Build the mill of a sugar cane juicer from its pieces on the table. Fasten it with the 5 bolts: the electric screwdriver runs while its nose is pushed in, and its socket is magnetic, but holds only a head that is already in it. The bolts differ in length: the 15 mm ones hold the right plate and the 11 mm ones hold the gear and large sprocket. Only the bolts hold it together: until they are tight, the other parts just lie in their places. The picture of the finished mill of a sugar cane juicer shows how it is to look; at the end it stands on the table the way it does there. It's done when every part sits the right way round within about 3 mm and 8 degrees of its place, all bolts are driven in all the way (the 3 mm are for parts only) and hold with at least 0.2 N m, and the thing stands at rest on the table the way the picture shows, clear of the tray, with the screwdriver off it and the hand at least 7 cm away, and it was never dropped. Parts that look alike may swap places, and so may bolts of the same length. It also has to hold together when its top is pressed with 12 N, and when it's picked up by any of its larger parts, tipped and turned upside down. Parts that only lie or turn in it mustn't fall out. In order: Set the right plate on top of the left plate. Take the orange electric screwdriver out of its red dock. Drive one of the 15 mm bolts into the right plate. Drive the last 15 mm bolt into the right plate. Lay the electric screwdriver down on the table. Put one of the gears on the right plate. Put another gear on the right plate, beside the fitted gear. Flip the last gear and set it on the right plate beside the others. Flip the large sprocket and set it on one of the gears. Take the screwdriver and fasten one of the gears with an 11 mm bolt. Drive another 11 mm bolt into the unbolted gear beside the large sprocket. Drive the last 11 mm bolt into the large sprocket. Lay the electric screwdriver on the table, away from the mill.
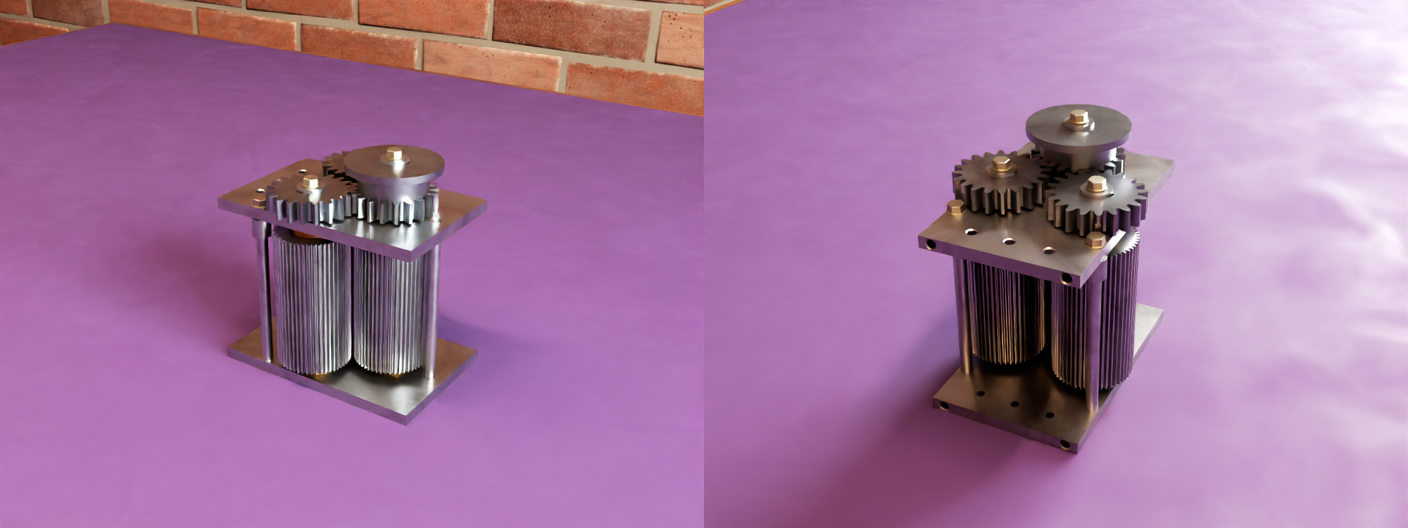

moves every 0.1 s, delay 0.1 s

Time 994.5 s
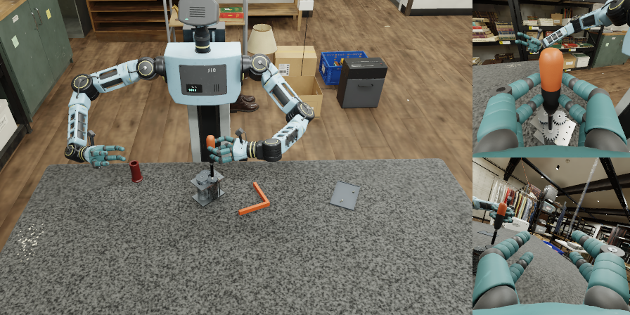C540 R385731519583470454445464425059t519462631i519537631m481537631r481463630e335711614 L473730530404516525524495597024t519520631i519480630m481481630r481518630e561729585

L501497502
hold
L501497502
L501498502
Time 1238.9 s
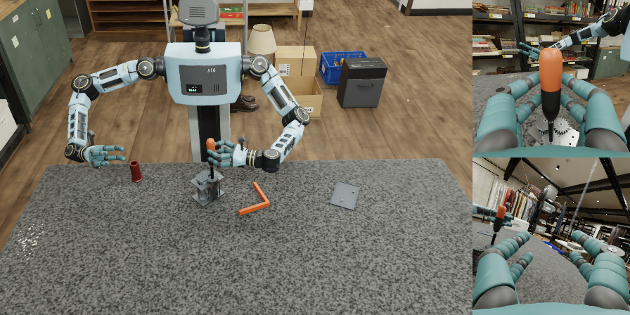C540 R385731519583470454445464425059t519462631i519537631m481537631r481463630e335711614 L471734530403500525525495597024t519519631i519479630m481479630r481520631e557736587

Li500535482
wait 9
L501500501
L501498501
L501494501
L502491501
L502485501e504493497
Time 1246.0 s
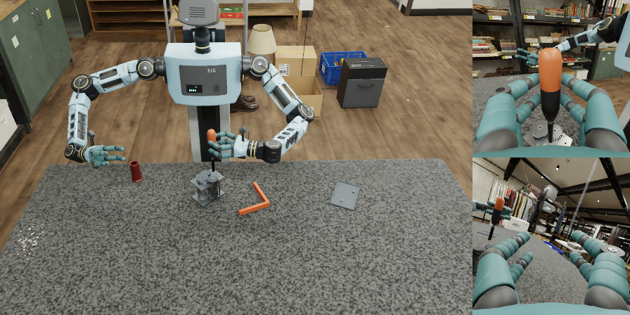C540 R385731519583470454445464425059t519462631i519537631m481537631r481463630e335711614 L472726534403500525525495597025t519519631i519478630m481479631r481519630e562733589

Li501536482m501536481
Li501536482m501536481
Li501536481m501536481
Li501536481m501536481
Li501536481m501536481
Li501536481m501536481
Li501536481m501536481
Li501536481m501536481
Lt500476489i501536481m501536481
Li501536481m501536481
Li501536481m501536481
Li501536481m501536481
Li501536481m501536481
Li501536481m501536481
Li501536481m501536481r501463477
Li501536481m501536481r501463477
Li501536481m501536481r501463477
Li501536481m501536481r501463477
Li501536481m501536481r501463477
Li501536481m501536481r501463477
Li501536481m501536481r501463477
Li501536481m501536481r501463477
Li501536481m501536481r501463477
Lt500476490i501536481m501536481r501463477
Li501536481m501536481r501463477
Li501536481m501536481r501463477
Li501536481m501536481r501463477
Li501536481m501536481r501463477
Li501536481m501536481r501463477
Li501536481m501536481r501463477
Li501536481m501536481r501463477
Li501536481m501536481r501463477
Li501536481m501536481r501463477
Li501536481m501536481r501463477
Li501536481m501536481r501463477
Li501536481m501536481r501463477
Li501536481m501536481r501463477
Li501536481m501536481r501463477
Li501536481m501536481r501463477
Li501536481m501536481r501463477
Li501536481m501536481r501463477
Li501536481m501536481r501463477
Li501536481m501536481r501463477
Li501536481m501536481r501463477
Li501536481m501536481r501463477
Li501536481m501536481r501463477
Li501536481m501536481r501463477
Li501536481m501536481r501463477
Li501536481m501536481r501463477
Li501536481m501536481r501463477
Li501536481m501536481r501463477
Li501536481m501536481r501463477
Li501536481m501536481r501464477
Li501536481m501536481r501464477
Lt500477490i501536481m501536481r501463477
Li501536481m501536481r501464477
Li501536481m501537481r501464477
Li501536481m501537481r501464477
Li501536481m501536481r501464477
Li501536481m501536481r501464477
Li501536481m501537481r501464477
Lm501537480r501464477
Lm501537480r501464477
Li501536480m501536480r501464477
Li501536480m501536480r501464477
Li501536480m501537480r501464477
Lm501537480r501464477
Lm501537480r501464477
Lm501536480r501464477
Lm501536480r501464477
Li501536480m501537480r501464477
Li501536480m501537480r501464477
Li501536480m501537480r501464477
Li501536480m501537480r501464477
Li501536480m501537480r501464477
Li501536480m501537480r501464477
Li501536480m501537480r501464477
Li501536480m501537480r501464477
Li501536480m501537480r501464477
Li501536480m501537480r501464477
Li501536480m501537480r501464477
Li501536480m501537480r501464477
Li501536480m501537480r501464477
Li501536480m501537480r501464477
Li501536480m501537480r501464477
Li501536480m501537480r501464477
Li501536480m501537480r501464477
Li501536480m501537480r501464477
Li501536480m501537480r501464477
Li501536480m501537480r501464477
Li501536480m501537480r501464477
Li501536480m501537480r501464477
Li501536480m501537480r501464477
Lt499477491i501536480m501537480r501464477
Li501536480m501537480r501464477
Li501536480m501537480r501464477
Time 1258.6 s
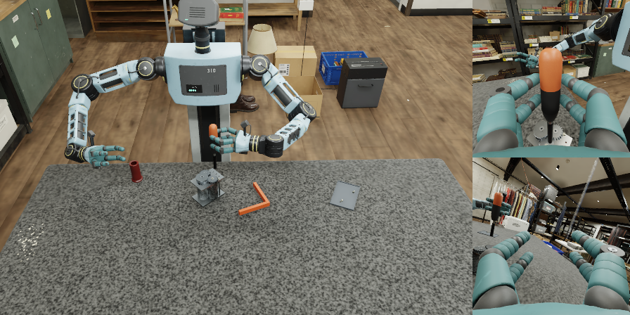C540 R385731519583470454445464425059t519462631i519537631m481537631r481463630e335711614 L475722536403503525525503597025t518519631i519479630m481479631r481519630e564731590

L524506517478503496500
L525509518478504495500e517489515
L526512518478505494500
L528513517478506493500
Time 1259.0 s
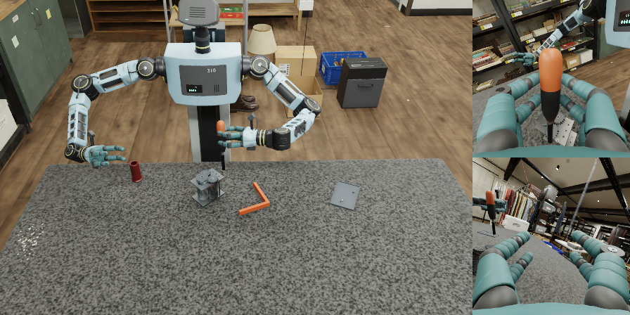C540 R385731519583470454445464425059t519462631i519537631m481537631r481463630e335711614 L482724541404514525528526592025t518519631i519479630m481479631r481519630e570729596

L529515515478506492500
L530516514479507492500
L531517514479508492500
L533519514480508492500
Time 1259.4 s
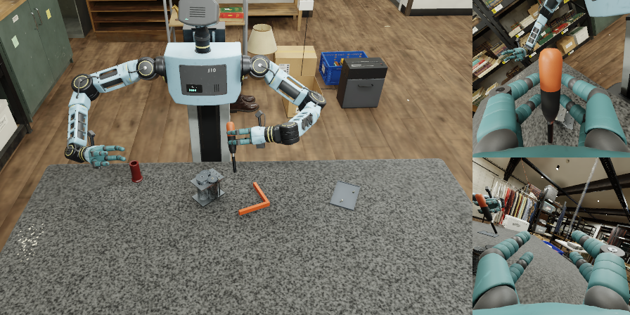C540 R385731519583470454445464425059t519462631i519537631m481537631r481463630e335711614 L493730547408531526538547579025t518519631i519479630m481479631r481519630e577724603

L536521513480509491500
L538521512480510491500
L540521511480510491500
L540521511481511491500
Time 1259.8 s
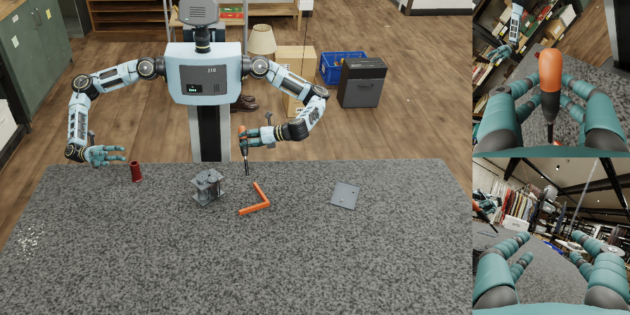C540 R385731519583470454445464425059t519462631i519537631m481537631r481463630e335711614 L504736550414544525549559565025t518519631i519479630m481479631r481519630e580720608

L542522511481512491500t501477491
L544523511482512491500
L547523509482513491500
L549523506483513491500
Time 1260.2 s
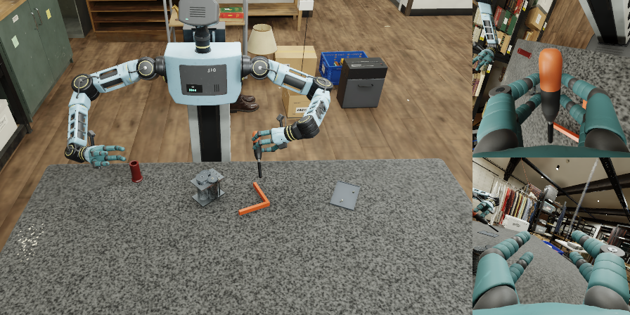C540 R385731519583470454445464425059t519462631i519537631m481537631r481463630e335711614 L520745554423559524564565541025t519519631i519479630m481479631r481519630e585712616

L551523503483514490500
L553525502484514490500
L555524501484515490500
L556522502484515490500
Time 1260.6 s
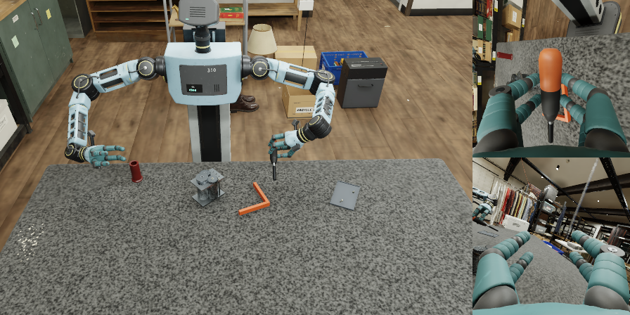C540 R385731519583470454445464425059t519462631i519537631m481537631r481463630e335711614 L535753555433570523574564520025t519519631i519479630m481479631r481519630e586709618

L557520502485516489500
L558518501485516489500
L560517500486516488500
L560516498487516488500
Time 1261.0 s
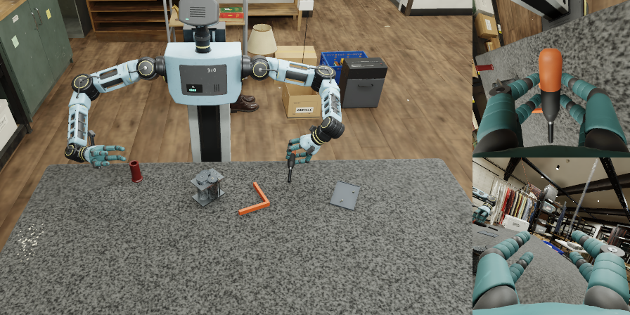C540 R385731519583470454445464425059t519462631i519537631m481537631r481463630e335711614 L554760555445581521582557494025t519519631i519479630m481479631r481519630e587705620

L559515497488516487500
L557513497489516487500
L556512496489517486500
L555510496490517485500
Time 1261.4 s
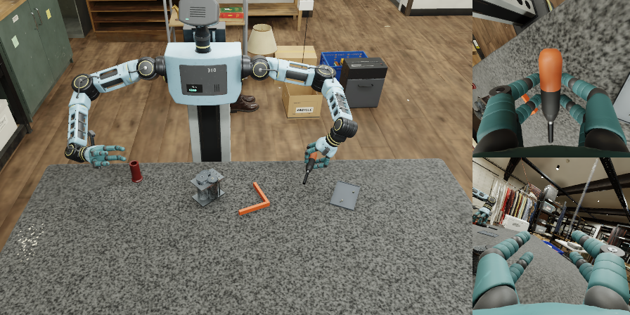C540 R385731519583470454445464425059t519462631i519537631m481537631r481463630e335711614 L574766554460590517586543471025t519519631i519479630m481479631r481519630e587705620

L554508495490516485500
L554506495491516484500
L552504495492516483500
L550502496493515482500
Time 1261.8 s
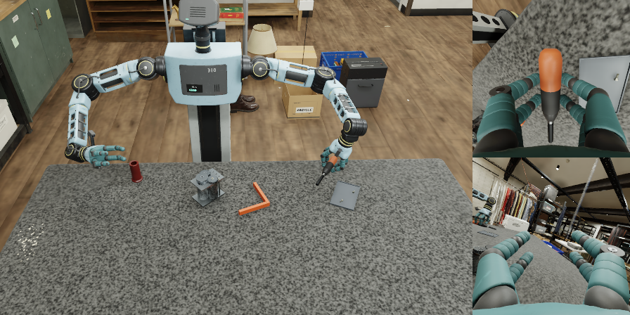C540 R385731519583470454445464425059t519462631i519537631m481537631r481463630e335711614 L593769552479597512583525451025t519519631i519479630m481479631r481519630e586706619

L546500496493515482500
L544500495493514481500r500464478
L541498494494514481500
L539496495495513480500
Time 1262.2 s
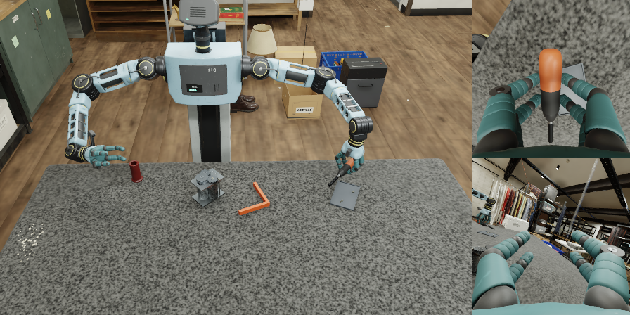C540 R385731519583470454445464425059t519462631i519537631m481537631r481463630e335711614 L610771550500600507576504435025t519519631i519479630m481479631r481519630e586706619

L536493495495512480500
L533492495496512479500
L529492496496511479500
L526494497497510480500
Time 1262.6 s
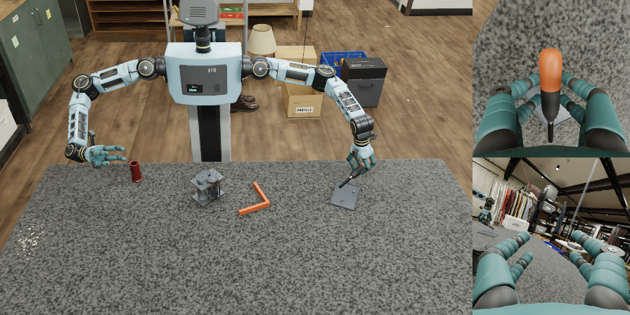C540 R385731519583470454445464425059t519462631i519537631m481537631r481463630e335711614 L625769548526597499562483424025t519519631i519479630m481479631r481519630e587703621

L521498498497509482500
L516503497497507485500
L509509497498505489500
L502514498
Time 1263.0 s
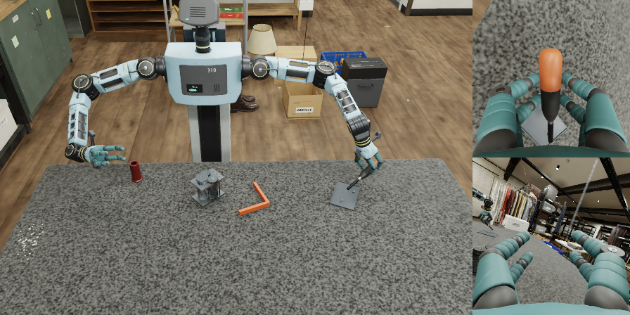C540 R385731519583470454445464425059t519462631i519537631m481537631r481463630e335711614 L632769547543590494550470419025t519519631i519479630m481479631r481519630e587701622

L498515499
L496513499
L497509500
hold
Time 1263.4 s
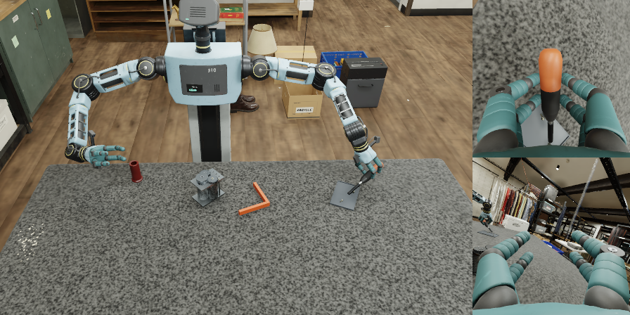C540 R385731519583470454445464425059t519462631i519537631m481537631r481463630e335711614 L633774546548588492547467418025t519519631i519479630m481479631r481519630e587704621

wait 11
Lt499477490m500537479
hold
hold
hold
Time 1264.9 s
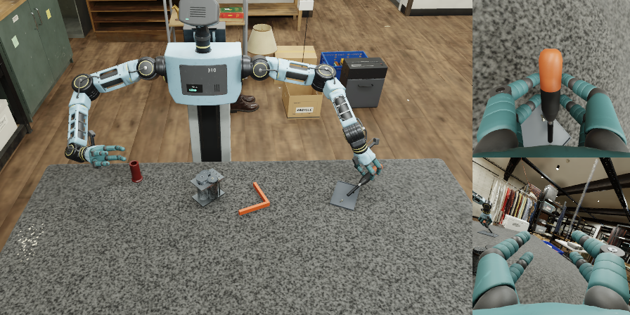C540 R385731519583470454445464425059t519462631i519537631m481537631r481463630e335711614 L632775546548588492547467418024t518519631i519479630m481479631r481519630e587704621

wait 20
Lt500477490
hold
hold
hold
hold
hold
hold
hold
hold
hold
hold
hold
hold
hold
L498499500
L496500499
L494501498
L492501497
L491502497499500499500
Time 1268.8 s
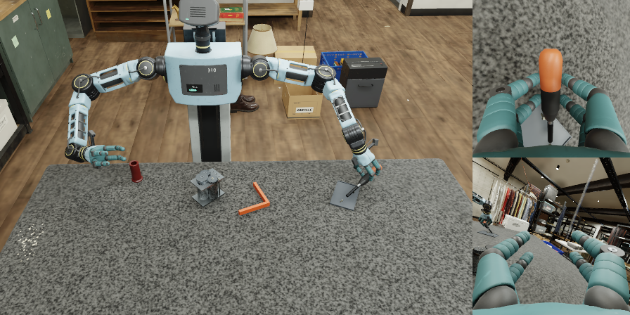C540 R385731519583470454445464425059t519462631i519537631m481537631r481463630e335711614 L631776545548588492547467418024t518519631i519479630m481479631r481519630e587705621

L491502497
L492502499
L494500499
L495499500
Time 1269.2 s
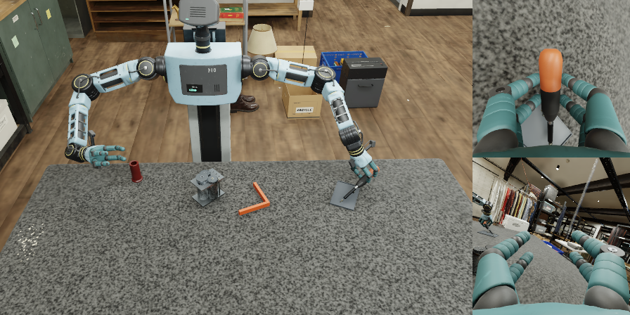C540 R385731519583470454445464425059t519462631i519537631m481537631r481463630e335711614 L628777544548587491547466418024t518519631i519479630m481479631r481519630e587706620

L496499500
L497499500
L497499499
L497499499
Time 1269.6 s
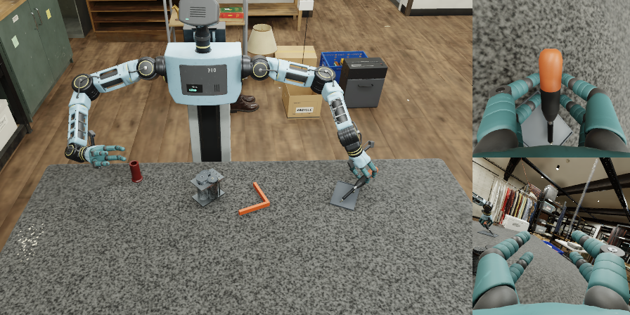C540 R385731519583470454445464425059t519462631i519537631m481537631r481463630e335711614 L628777543548587491547466418024t518519631i519479630m481479631r481519630e586707620

L497500499
L497500500
L497500500
L497499499
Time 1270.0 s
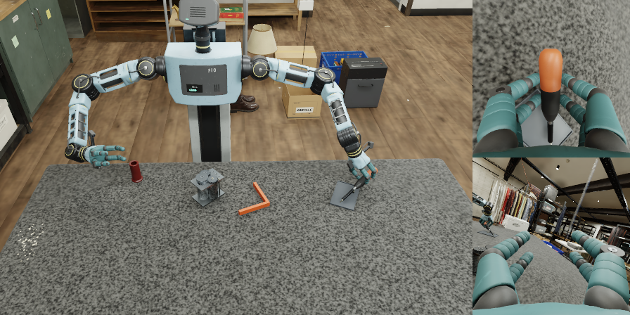C540 R385731519583470454445464425059t519462631i519537631m481537631r481463630e335711614 L627778543548587491547466418024t518519631i519479630m481479631r481519630e586708620

L497499499
L497499499r500464479
L497499499
L497499499
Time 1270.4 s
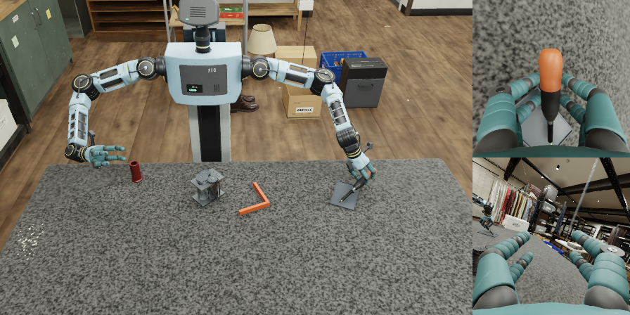C540 R385731519583470454445464425059t519462631i519537631m481537631r481463630e335711614 L626778542548587492547466418024t518519631i519479630m481479631r481519630e586709619

L498498500
L499496501
L501495502
L502495503500499500500
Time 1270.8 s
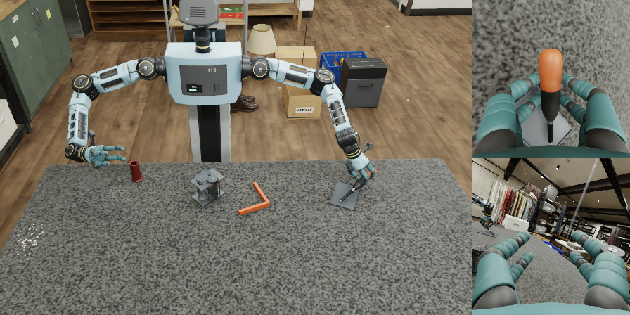C540 R385731519583470454445464425059t519462631i519537631m481537631r481463630e335711614 L626778542548587491547466418024t518519631i519479630m481479631r481519630e586709619

L505495505
L507495507
L509494509
L510493509
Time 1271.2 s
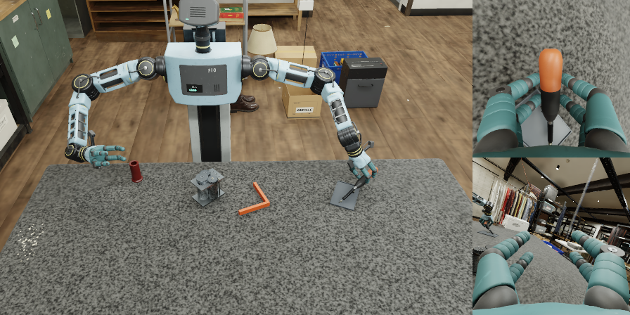C540 R385731519583470454445464425059t519462631i519537631m481537631r481463630e335711614 L628777543549587492547466419024t518519631i519479630m481479631r481519630e586707620

L509494508
L506495506
L503497504
hold
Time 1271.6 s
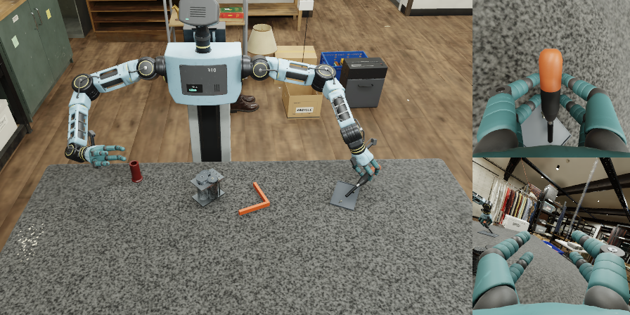C540 R385731519583470454445464425059t519462631i519537631m481537631r481463630e335711614 L631775545548587492547466419024t518519631i519479630m481479631r481519630e587705621

hold
Lm499537479
L499498501m499537479r499464479
Lm499537479r499464479
Lm499537479r499464479
Lm499537479r499464479
Lm499537479r499464479
Li499536481m499537479r499464479
Li499536481m499537479r499464479
Li499536481m499537479r499464479
Li499536481m499537479r499464479
Li499536481m499537479r499464479
Li499536481m499537479r499464479
Lt501477491i499536481m499537479r499464479
Li499536481m499537479r499464479
Li499536481m499537479r499464479
Li499536481m499537479r499464479
Li499536481m499537479r499464479
Lm499537479r499464479
Lm499537479r499464479
Lm499537479r499464479
Lm499537479r499464479
Lm499537479r499464479
Lm499537479r499464479
Lr499464479
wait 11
Lt499477490
hold
hold
Lt500477490
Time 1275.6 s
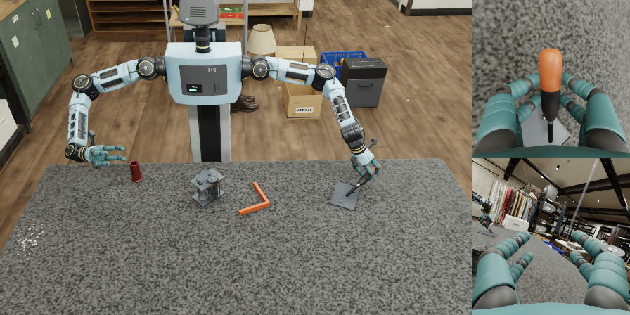C540 R385731519583470454445464425059t519462631i519537631m481537631r481463630e335711614 L631775545549587492547466419024t519519631i519479630m481479631r481519630e587704621

hold
hold
hold
hold
hold
hold
hold
hold
hold
hold
Lm500537478
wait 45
L499498500
L497499498500501500500
L496500496
L494502495500502501500
L493502494
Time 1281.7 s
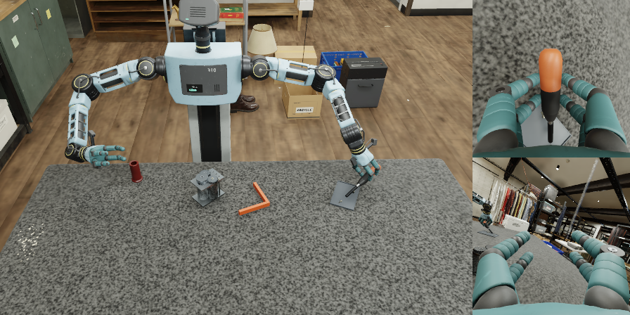C540 R385731519583470454445464425059t519462631i519537631m481537631r481463630e335711614 L630776544548587492547466418024t519519631i519479630m481479631r481519630e587706620

L492503494
L493502495500501500500
L495501496
L495500497
